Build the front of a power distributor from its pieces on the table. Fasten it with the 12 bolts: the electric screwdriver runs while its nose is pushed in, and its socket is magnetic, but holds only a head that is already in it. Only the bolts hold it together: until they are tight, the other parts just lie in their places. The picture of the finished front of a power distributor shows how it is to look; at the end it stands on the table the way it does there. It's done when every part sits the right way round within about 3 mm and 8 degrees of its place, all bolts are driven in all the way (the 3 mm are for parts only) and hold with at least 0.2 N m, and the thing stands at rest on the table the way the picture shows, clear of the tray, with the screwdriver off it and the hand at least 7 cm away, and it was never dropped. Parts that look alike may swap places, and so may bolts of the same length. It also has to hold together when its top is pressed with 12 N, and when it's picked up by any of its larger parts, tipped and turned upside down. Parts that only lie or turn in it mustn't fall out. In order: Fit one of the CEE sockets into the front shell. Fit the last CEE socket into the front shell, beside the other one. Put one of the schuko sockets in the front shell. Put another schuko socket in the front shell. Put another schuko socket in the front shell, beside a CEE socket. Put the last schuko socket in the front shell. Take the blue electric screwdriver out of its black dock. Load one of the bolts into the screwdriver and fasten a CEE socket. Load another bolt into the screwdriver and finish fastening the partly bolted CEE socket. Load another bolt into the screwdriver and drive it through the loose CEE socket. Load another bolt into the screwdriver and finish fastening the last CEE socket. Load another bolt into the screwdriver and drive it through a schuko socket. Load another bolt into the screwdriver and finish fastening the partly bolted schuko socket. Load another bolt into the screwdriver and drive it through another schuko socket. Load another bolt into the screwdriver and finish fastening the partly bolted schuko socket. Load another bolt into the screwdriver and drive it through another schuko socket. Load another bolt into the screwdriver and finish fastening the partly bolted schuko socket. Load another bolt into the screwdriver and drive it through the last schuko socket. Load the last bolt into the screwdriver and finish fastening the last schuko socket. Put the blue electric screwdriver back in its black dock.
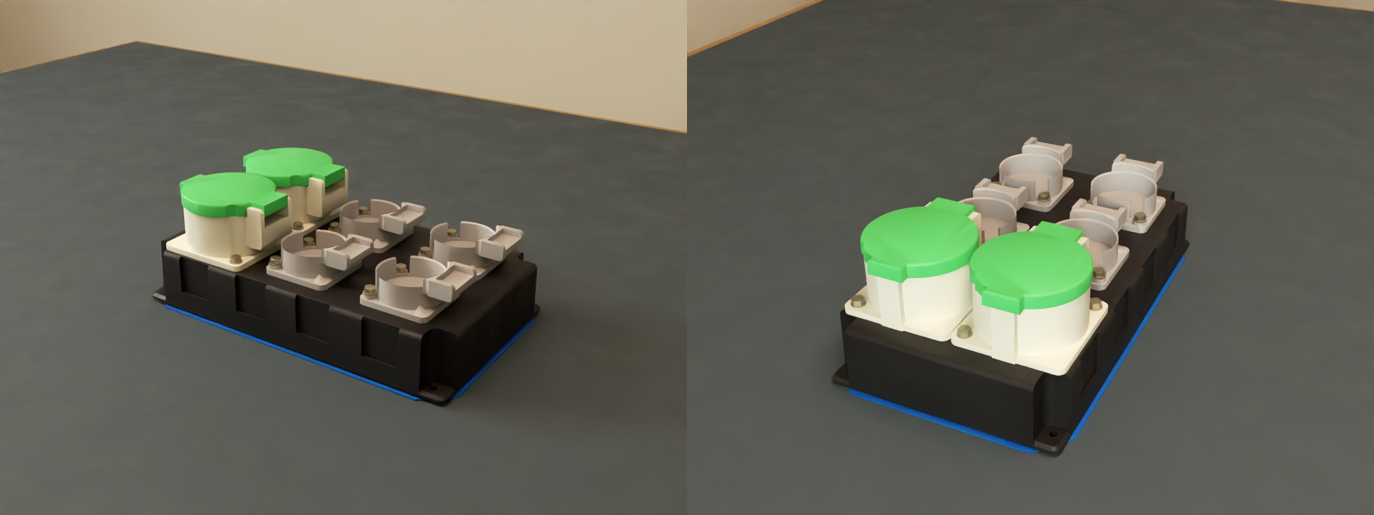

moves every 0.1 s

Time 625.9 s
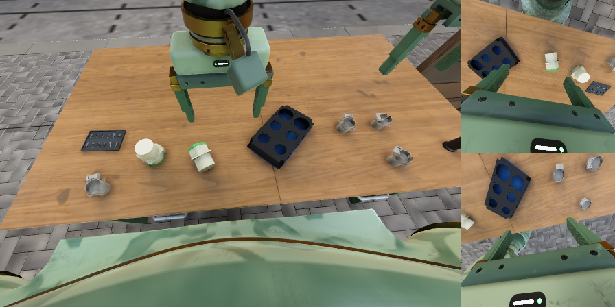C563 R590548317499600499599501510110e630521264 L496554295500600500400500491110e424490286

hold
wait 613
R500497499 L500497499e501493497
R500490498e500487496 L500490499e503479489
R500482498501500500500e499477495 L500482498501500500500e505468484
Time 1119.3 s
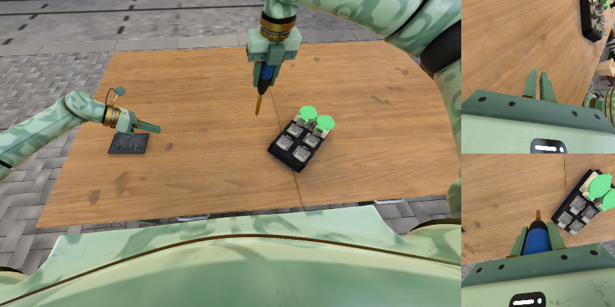C563 R525575341499600502600501510036e588529305 L427618330569571514557458429009e374561255

R550503509500500499500e532509485 L441510500481480522500
R552503509 L440509499482480522500
R552503509 L439506499484479523500
R550503508 L440505500485478523500
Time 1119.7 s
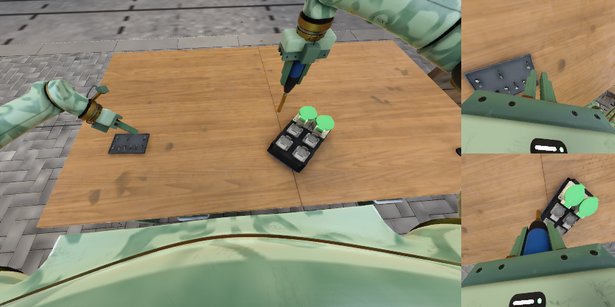C563 R547577345499600502600500510036e601533299 L402622330540591509586467461009e372553256

R547503509 L441506500488477523500
R541505509500500499500 L447509501491478522500
R533510508 L455512500493481520500
R522512506 L469514500495487514500
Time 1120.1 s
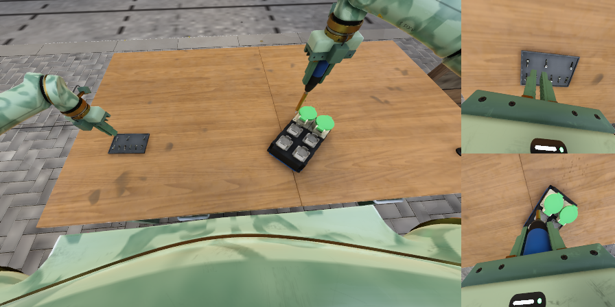C563 R564580349500600502600500510036e609535293 L380625330508600503600492495009e374550260

R511511503 L484514499497493508500
R503506501 L495511498
hold
R500499499
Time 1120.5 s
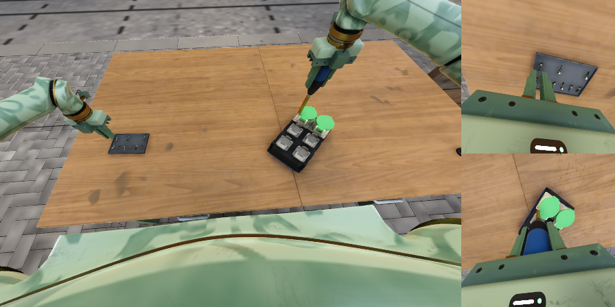C563 R567584350500600502600500510036e610537292 L376629330501600500600499501009e375552262

hold
hold
L500500500
hold
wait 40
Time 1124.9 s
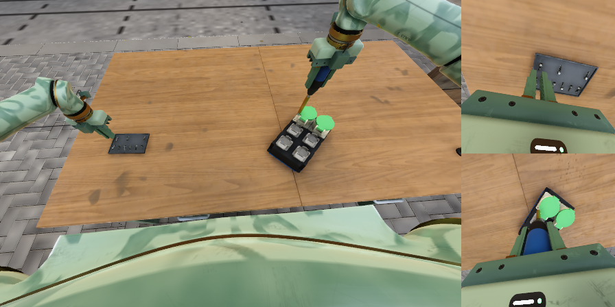C563 R567584350500600502600500510036e610537292 L376629330501600500600499501009e375552262

R500500499
R499503500
R499506500
R499509501
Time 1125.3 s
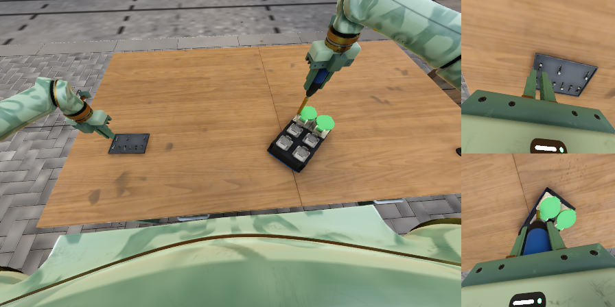C563 R567586350500600502600500510036e610538292 L376629330501600500600499501009e375552262

R500510501
R500510500
R500509499
R501506499
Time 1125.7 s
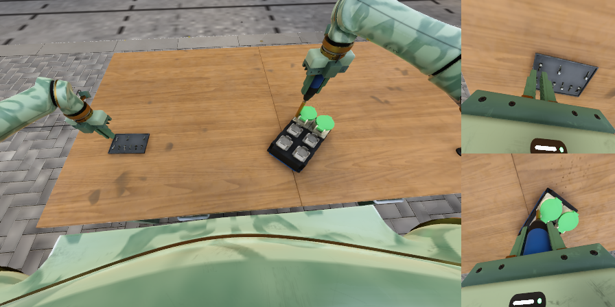C563 R567591350500600502600500510036e610541292 L376629330501600500600499501009e375552262

R501504499
R500503499
R500502499
R500501500
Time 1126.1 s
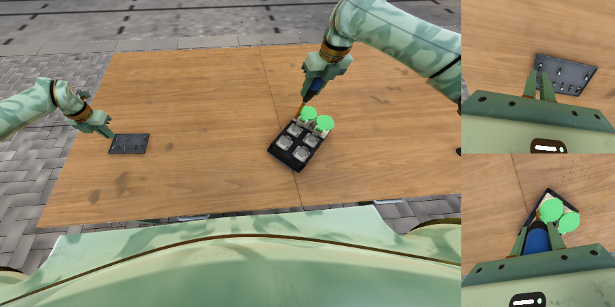C563 R567593350500600502600500510036e610542292 L376629330501600500600499501009e375552262

R501501500
hold
hold
R500498499
hold
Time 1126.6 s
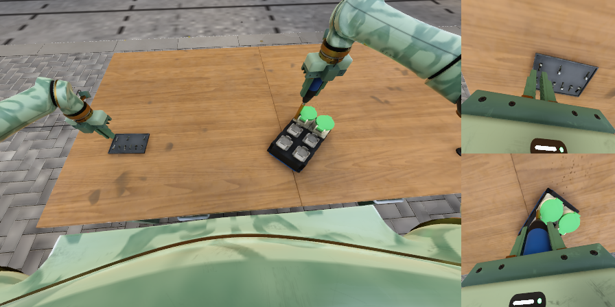C563 R567593350500600502600500510036e610542292 L376629330501600500600499501009e375552262

hold
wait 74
R500500499
R500503499
R501506499
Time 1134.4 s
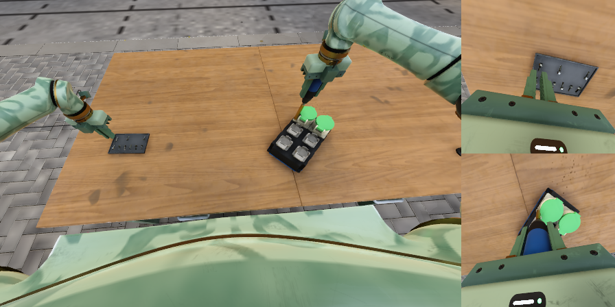C563 R567594350500600502600500510036e610542292 L376629330501600500600499501009e375552262

R501506499
R501506499
hold
hold
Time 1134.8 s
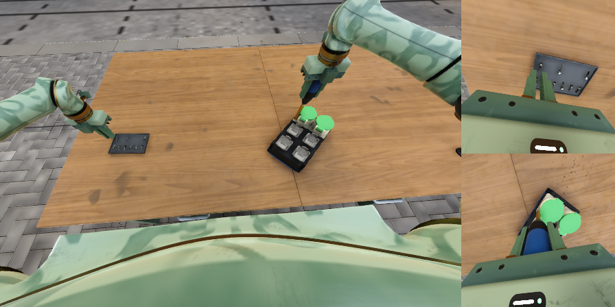C563 R567595350500600502600500510036e610543292 L376629330501600500600499501009e375552262

hold
hold
R500505499
hold
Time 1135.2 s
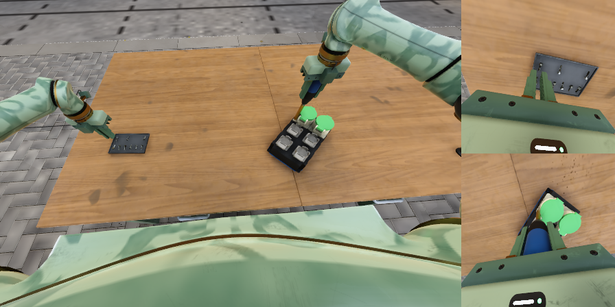C563 R567595350500600502600500510036e610543292 L376629330501600500600499501009e375552262

R500505500
R500505500 L500499500
hold
R501505499
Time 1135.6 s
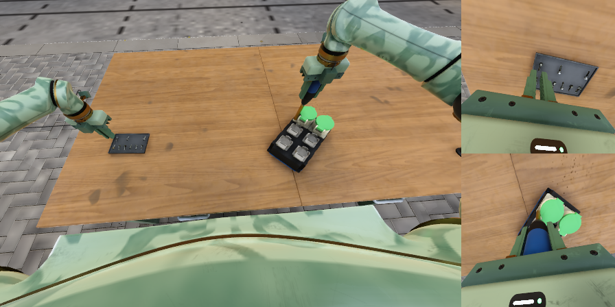C563 R567596351500600502600500510036e610543292 L376629330501600500600499501009e375552262

hold
R501505499
hold
R500505499
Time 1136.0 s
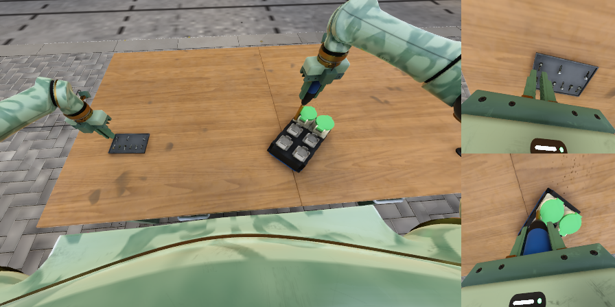C563 R567596351500600502600500510036e610543292 L376629330501600500600499501009e375552262

hold
R500506500
R501505500500500500500
hold
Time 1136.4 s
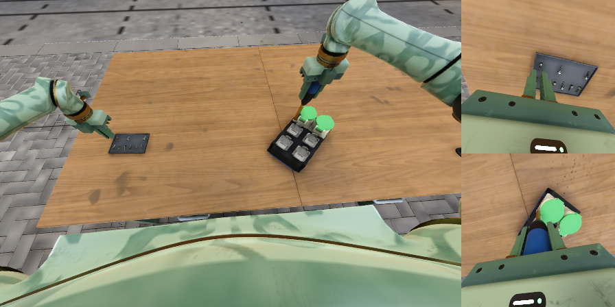C563 R567596351500600502600500510036e610543292 L376629330501600500600499501009e375552262

R501505499
hold
R500505499
R500505500
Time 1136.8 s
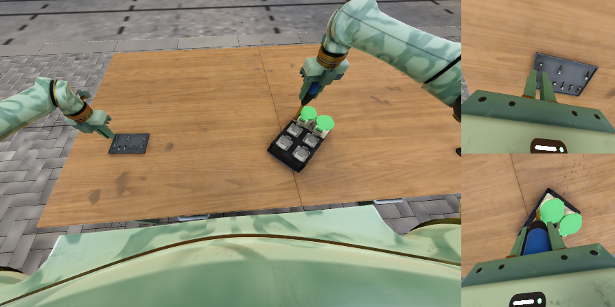C563 R567596350500600502600500510036e610543292 L376629330501600500600499501009e375552262

hold
R501505500
L501503500500499501500
R501505499 L501507500
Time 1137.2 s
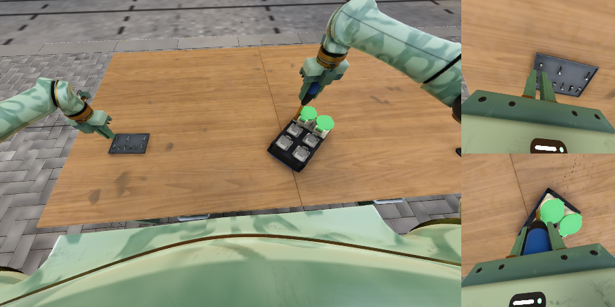C563 R567596351500600502600500510036e610544292 L376630330501600500600499502009e375552262

L502512500
R500505500 L502514500
R500506500 L502512500
L501508501
